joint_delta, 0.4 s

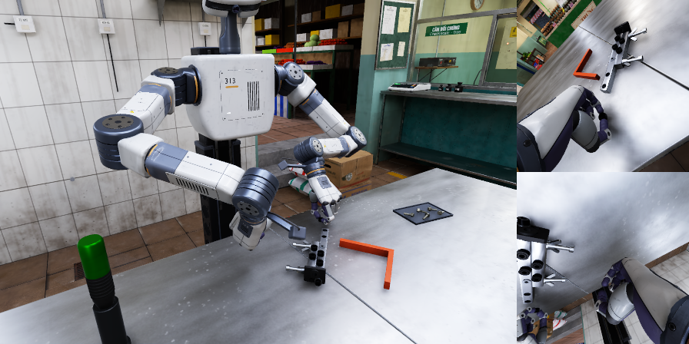R joints 73 37 -88 75 -68 97 -73, 479 -141 81, -57 73 -37, -17 -55 -81, 2, tips 17 34 106, 18 59 108, 7 43 74, -10 40 66, -21 39 59. L joints 31 37 -66 125 10 -84 65, 430 89 7, 0 0 -100, -99 11 0, 5, tips 18 -33 106, 18 -61 107, 6 -44 66, -10 -42 59, -21 -41 54. Torso joints 660. Camera 1041 -486 474, -81 48 -35, 51 86 -2

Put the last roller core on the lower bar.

R486546539551553408675505t500497500i500503500r500500499l500500500 L540495590568608434518496t500497499i500503499m500500500r500500500l500500501
